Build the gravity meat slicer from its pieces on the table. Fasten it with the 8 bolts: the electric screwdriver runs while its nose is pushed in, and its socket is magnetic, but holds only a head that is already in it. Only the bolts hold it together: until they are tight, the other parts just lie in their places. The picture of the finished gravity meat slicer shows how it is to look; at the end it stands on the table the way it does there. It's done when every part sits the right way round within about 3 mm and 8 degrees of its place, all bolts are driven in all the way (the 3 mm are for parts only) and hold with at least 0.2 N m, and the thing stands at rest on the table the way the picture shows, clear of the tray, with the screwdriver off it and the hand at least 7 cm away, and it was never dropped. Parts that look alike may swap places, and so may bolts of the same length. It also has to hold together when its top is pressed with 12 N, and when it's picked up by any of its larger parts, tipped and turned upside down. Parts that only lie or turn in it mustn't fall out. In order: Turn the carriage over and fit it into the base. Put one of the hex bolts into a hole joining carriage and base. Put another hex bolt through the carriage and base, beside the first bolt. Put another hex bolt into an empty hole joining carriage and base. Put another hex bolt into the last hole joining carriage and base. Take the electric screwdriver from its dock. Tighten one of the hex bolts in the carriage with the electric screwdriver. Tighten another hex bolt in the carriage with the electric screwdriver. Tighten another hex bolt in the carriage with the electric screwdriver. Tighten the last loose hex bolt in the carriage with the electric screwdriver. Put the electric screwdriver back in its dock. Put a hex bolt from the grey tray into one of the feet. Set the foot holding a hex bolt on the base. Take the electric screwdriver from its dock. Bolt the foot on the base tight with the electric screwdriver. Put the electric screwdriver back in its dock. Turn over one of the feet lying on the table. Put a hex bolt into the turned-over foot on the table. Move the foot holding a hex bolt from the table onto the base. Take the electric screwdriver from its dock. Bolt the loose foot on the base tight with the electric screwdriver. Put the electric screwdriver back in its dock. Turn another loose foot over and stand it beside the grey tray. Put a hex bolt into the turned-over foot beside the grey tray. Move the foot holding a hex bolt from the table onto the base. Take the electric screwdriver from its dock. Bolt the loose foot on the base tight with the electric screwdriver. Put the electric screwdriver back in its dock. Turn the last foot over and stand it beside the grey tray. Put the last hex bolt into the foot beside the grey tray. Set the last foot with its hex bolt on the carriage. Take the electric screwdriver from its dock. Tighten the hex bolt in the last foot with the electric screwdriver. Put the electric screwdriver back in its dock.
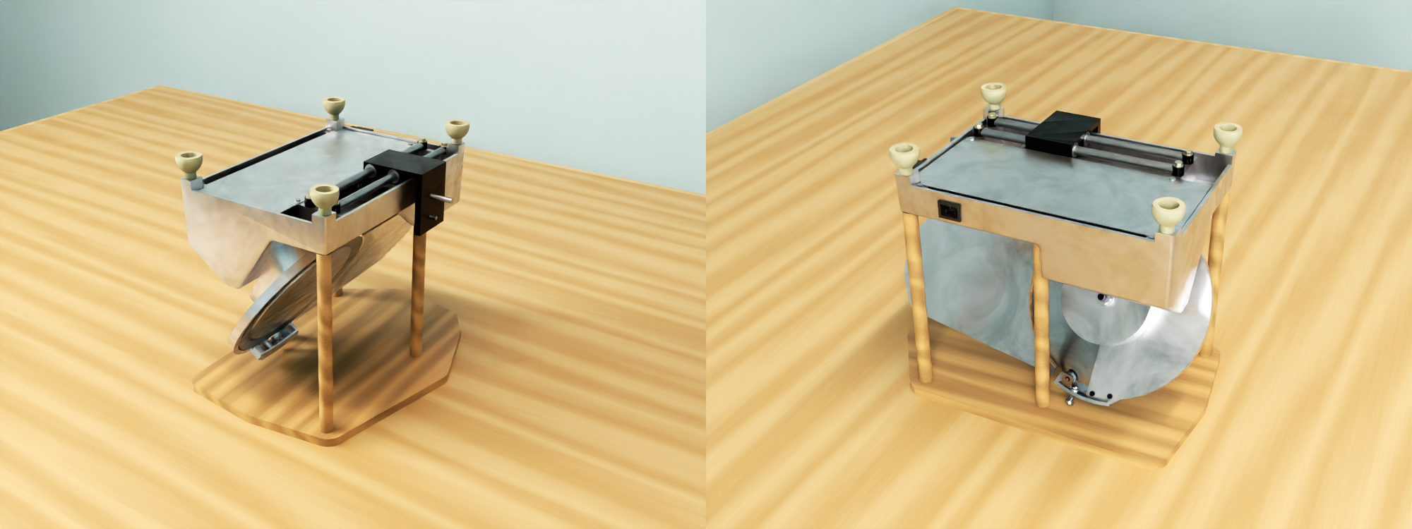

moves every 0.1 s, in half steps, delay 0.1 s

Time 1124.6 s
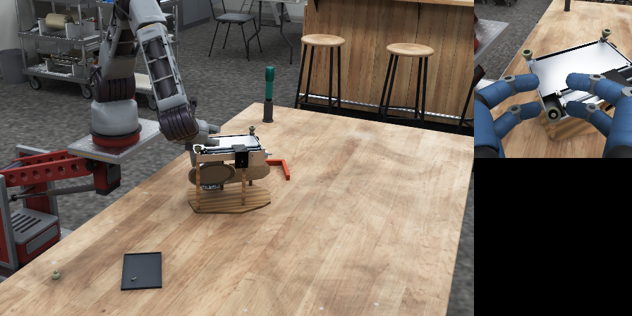C524 R476652626515549586599498484028t518478631i518522630m482522630r482478630e434559636

R530472532494490502500t500490500i500510500m500509500r500491500
R543476544492486501500t500489504i500511504m500511504r500489504
R556480557490482501500t500489509i500512509m500512509r500488509
R567480569486478501500t500490512i500508511m500512513r500488513
R574482578486478501500t500491512i500508511m500511512r500489512
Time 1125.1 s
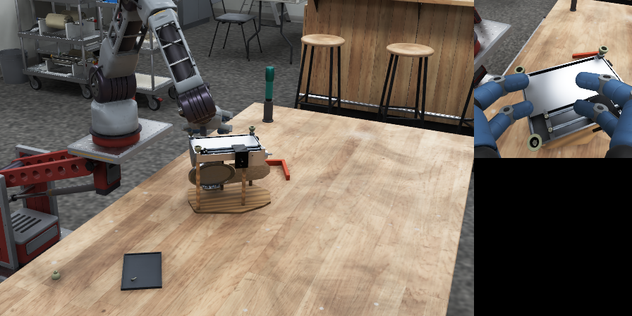C524 R486646637505555583600498496058t518463637i518536637m482537637r482463637e441554647

R576484582486478499500t500491507i500511508m500511508r500489508
R578486580486478499500t500490504i500513505m500510504r500490504
R578484580484476499500t500489501i500513502m500511501r500489501
R578484578484476499500t500490500i500510500m500509500r500491500
R578484578486478497500t500493500
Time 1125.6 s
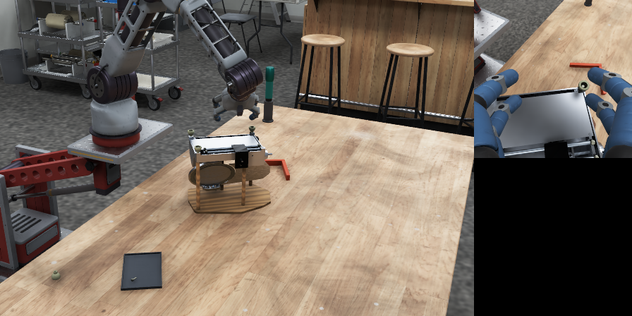C524 R505642657488566574599499517090t519447647i518553647m482553647r482447647e451551662

R576484580486478495500
R574486584486478495500t500498500
R567488590486476495500
R559492593486476495500
R548494598486478495500
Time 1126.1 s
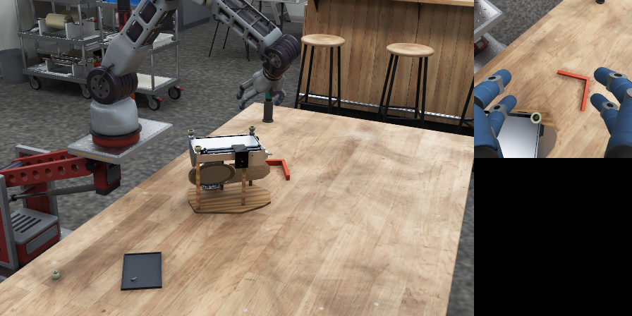C524 R523639678476575562593499537099t519442647i518557646m482558647r482442647e460552676

R542496602487478493500
R536496603487478493500
R532496603487476491500
R532498603489478491500
R532500603489478491500
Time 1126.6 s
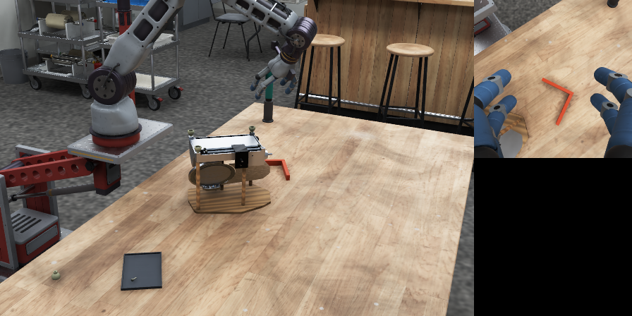C524 R531638701470583548584499553099t519442647i518557646m482558647r482442647e464552688

R534500605489478491500
R532496607489476491500
R532498607489476489500
R532500605489476489500
R532500605491478489500
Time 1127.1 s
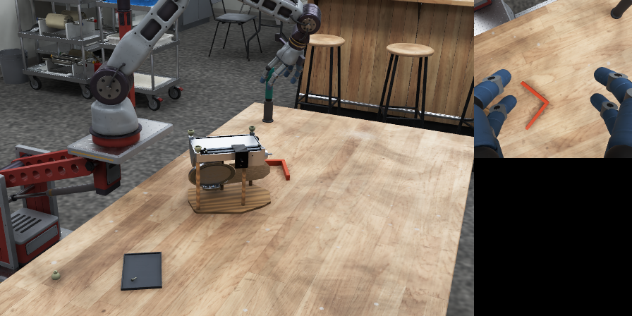C524 R539638727469589532572500570100t519442647i518557646m482558647r482442647e468554704

R528502605491478489500
R522500606491478487500
R515502610491476487500
R507504609493476487500
R499506610493476487500
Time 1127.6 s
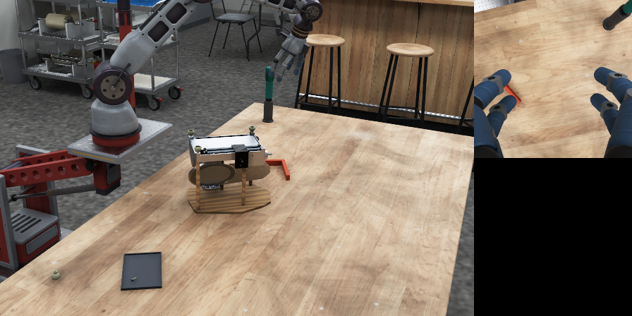C524 R545638754473594518556500583100t519442647i518557646m482558647r482442647e473560720

R491506610493478485500
R487510609493478485500
R484510607493478485500
R486508605495476486500
R484506607495476486500
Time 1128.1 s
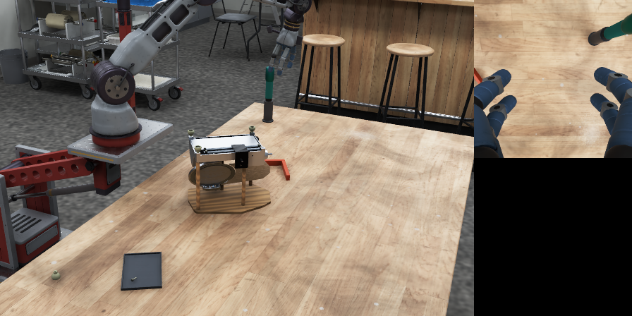C524 R544641781482598507538500593100t519442647i518557646m482558647r482442647e471564736

R484504607497476486500
R481502609497478486500
R482506607497478486500
R482508599497480486500
R485508583499482488500
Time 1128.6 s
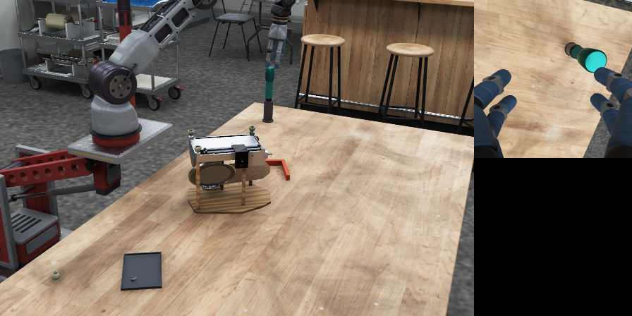C524 R539642808493600501518500598100t519442647i518557646m482558647r482442647e468571751

R491506561501486492500
R495502540500492494500
R496502522500496496500
R497500510500498498500
hold
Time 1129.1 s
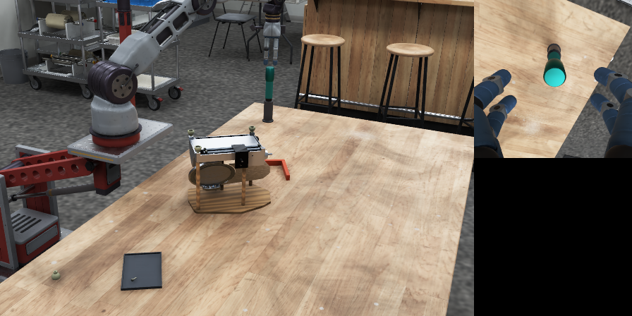C524 R537643822500600500508500600100t519442647i518557646m482558647r482442647e466576760

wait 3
Rt500498500i500503501m500503500r500497500
Rt500492501i500508501m500508501r500492501
Rt500489501i500513501m500513501r500487501
Rt500490500i500513500m500513500r500487500
Rt500493499
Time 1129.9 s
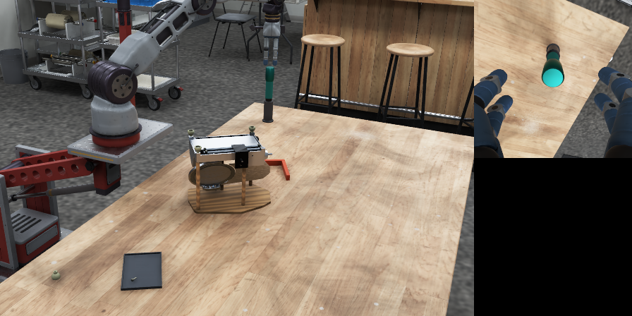C524 R537643822500600500507500600119t519433648i518568647m482568647r482432647e466576760

Rt500495499
hold
hold
hold
hold
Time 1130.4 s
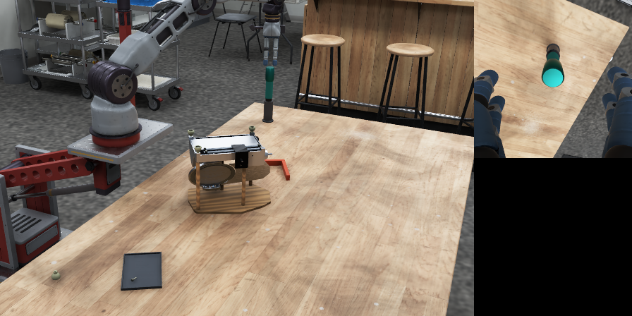C524 R537643822500600500507500600126t519426647i518574647m482574647r482426647e466576760

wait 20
R500504500
R500508500
R500516500t500504500i500496500m500496500r500504500
R500526500t500507500i500493500m500493500r500507500
R500540500t500510500i500490500m500490500r500510500
R502550500t500510500i500490500m500490500r500510500
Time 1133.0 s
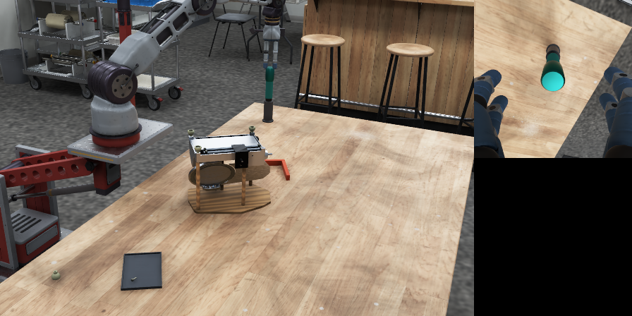C524 R537648822500600500507500600118t519433647i518567647m482567647r482433647e467577760

R500560500t500509500i500490500m500489500r500511500
R500566500t500507500i500490500m500490500r500511500
R500570500t500505499i500490499m500490499r500511499
R500570500t500505500i500490500m500490500r500511500
R500564500t500506500i500490500m500489500r500511500
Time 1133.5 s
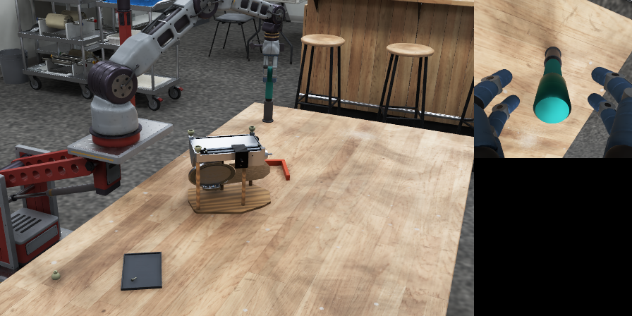C524 R537665822500600500507500600091t519445647i518552647m482551647r482450647e468580762

R500556500t500508500i500489500m500489500r500511500
R500540500t500508500i500489500m500489500r500510500
R500526500t500508500i500496500m500495500r500505500
R500514500t500508500i500496500m500495500r500504500
Rt500509500i500497500
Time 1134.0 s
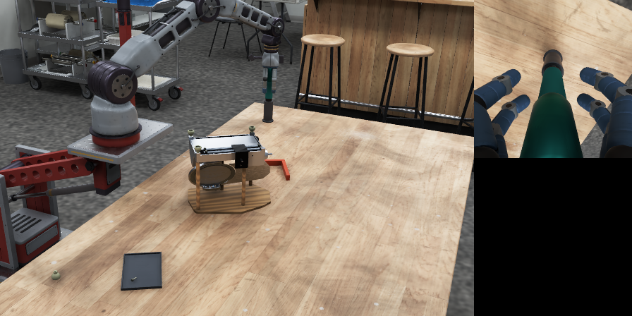C524 R537674822500600500507500600069t519455647i518540647m482540647r482461647e469583763

Rt500499500i500494500m500494500r500506500
Rt500502500i500490499m500491499r500509499
Rt500502500
hold
Rt500503500i500505501m500506501r500494501
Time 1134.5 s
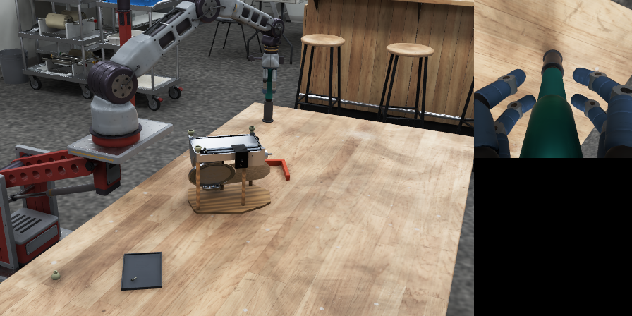C524 R537675822500600500507500600053t519462647i518530646m482530646r482470646e470583763

Ri500507501m500507501r500493501
hold
hold
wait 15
R500502500
hold
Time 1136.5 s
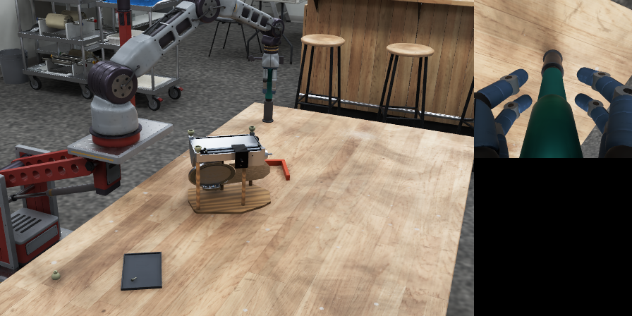C524 R537674822500600500507500600058t519463647i518537647m482537647r482464647e470583763

R500504500
R500504500
hold
R500504500
hold
R500506500
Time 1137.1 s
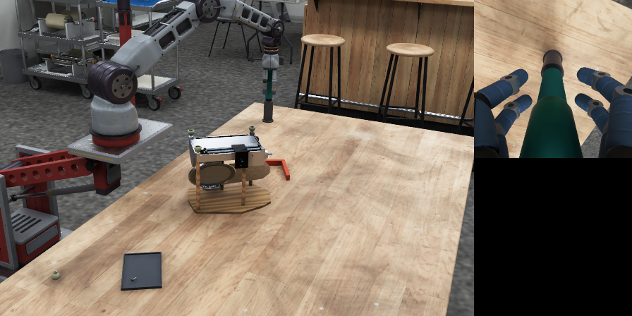C524 R537675823500600500507500600058t519463647i518537647m482537647r482464647e470584763

R500500500
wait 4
Rt500502500i500498500m500498500r500502500
Rt500505500i500495500m500495500r500505500
Rt500505500
Rt500505500i500495500m500495500r500505500
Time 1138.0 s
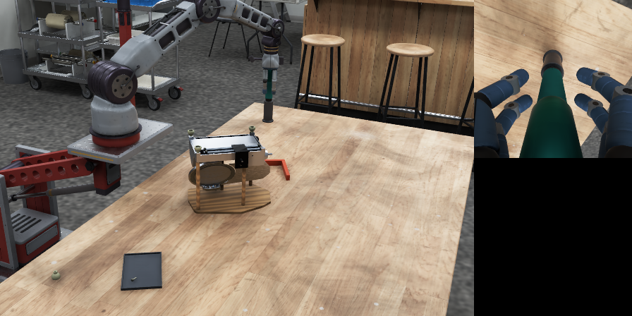C524 R537675823500600500507500600055t519465647i518536647m482535647r482465647e470584763

Rt500505500i500494500m500495500r500505500
Rt500506500i500494500m500494500r500506500
Rt500506500i500494500m500494500r500506500
Rt500506500i500494500m500494500r500506500
Rt500506500i500494500m500494500r500506500
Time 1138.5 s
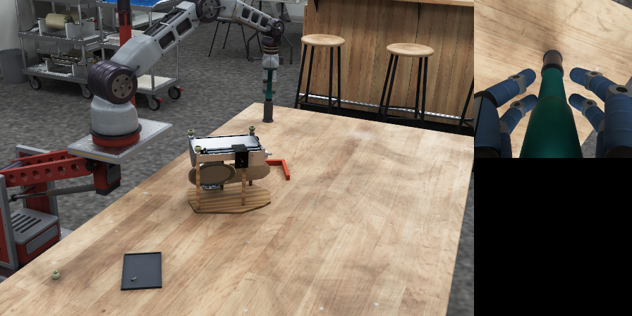C524 R537675823500600500507500600038t519473647i518527647m482527647r482473647e470584763

Rt500506500i500494500m500494500r500506500
Rt500506500i500494500m500494500r500506500
Rt500506500i500494500m500494500r500506500
Rt500506500i500494500m500494500r500506500
Rt500506500i500494500m500494500r500506500
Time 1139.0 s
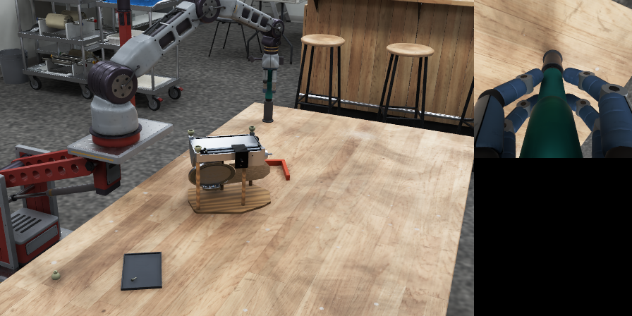C524 R537675823500600500507500600019t519483647i518518647m482518647r482482647e470584763

Rt500506500i500494500m500494500r500506500
Rt500501500i500494500m500494500r500506500
Ri500494499m500494499r500506499
Rt500499499i500499499m500494499r500502499
Rt500502499i500497499m500498499r500502499
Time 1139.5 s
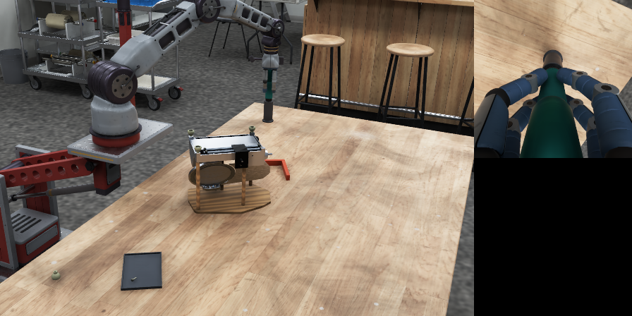C524 R537675823500600500507500600010t519486647i518512647m482510647r482488647e470584763

Rt500513495i500483493m500486494r500516493
Rt500522490i500470484m500474485r500530484
Rt500526485i500464476m500466477r500537476
Rt499524486i500465477m500468479r500533478
Rt499523487i500465477
Rm500469479r500532479
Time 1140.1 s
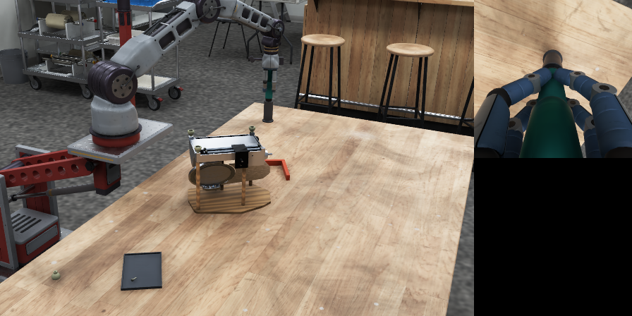C524 R537675823500600500507500600000t520493645i518509646m482505645r482493645e470584763

hold
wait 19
R500496500
R500490498
R500478498
R500464498
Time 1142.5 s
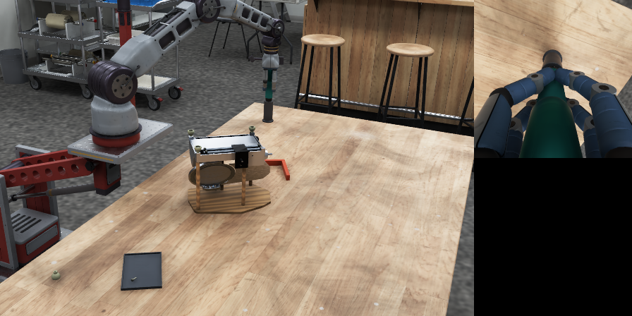C524 R537675822500600500507500600000t521495644i518508646m482505645r482493645e470584763

R500448500
R500434502
R500424500
R500420498
R505420488
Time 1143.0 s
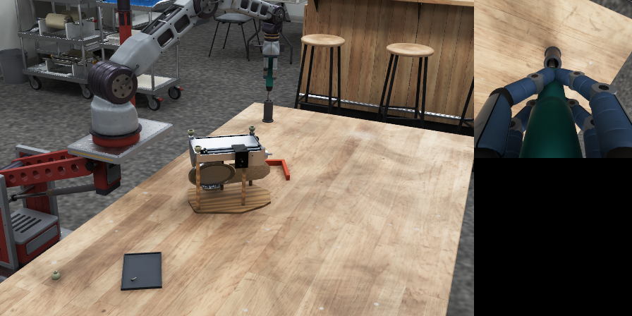C524 R537658822500600500507500600000t521495644i518508646m482505645r482493645e467578761

R510424477
R517434459
R524436446
R532440430
R535442418
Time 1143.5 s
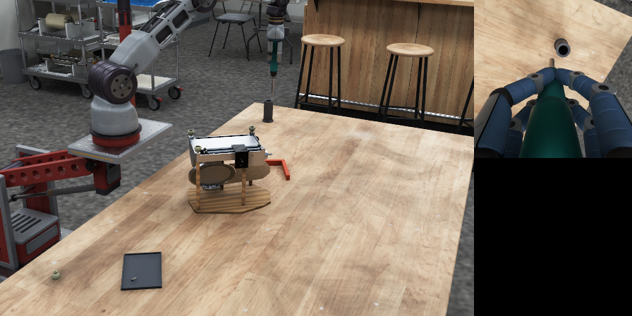C524 R542641811500600500507500600000t521495644i518508646m482505645r482493645e468572753

R533444414
R529444412
R525444412
R523444412
R521446411
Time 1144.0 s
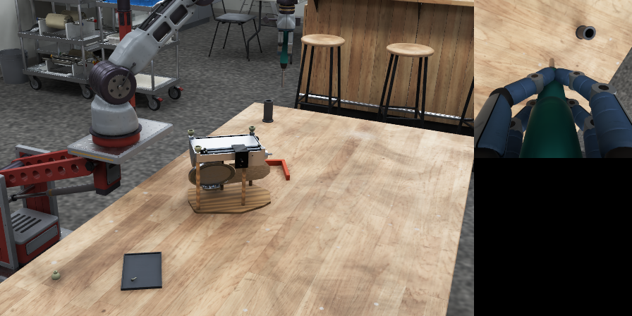C524 R549629791500600500507500600000t521495644i518508646m482504645r482493645e468566744

R521448409
R517454407
R514464405
R510474402
R508484402
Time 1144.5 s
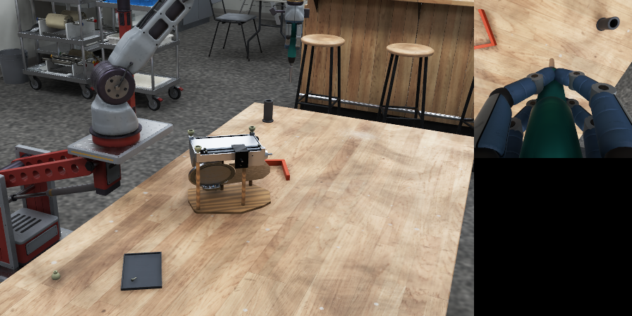C524 R554618768500600500507500600000t521495644i518508646m482504645r482493645e467559732

R506490400
R504494398
R500496396
R498498398
R494498397
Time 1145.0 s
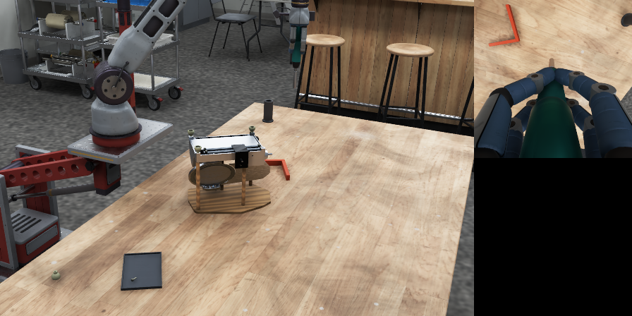C524 R555617740500600500507500600000t521495644i518508646m482504645r482493645e463552717

R490496395
R486496395
R482494394
R480496396
R478496398
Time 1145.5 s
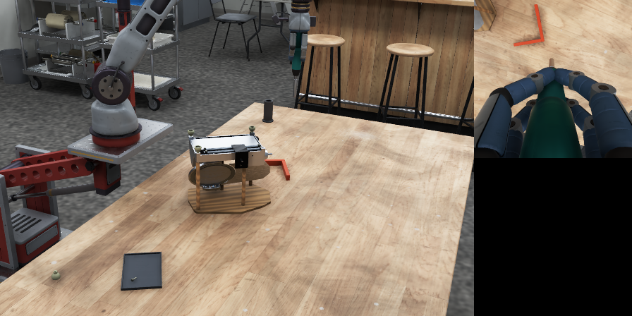C524 R551616713500600500507500600000t521495644i518508646m482504645r482493645e457546706

R474498400
R468494401
R463494405
R461496407
R457500406
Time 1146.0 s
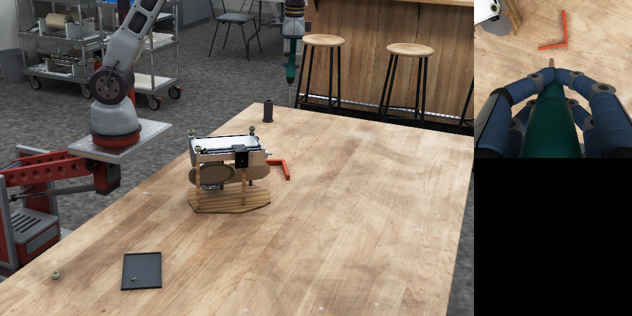C524 R544616691500600500507500600000t521495644i518508646m482504645r482493645e452543698

R453502404
R451502406
R449500408
R445498411
R441498413
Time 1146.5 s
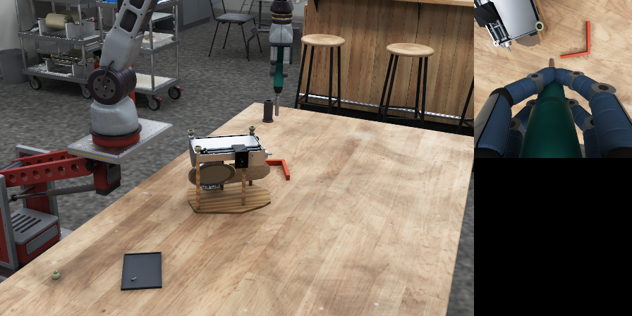C524 R531617665500600500507500600000t521496644i518508646m482504645r482493645e441539690

R434498419
R430496424
R427496428
R427498430
R423498432
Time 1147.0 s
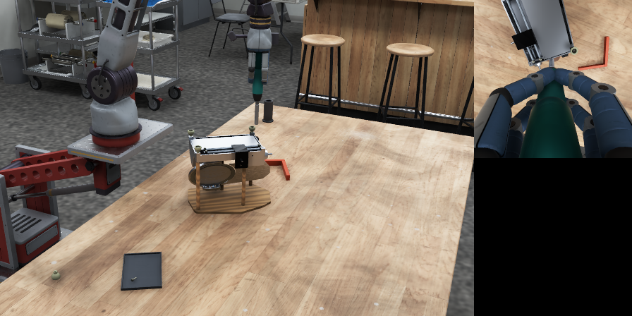C524 R515617647500600500507500600000t521496644i518508646m482504645r482493645e433536687

R421496434
R417496435
R417498439
R414498445
R414498451
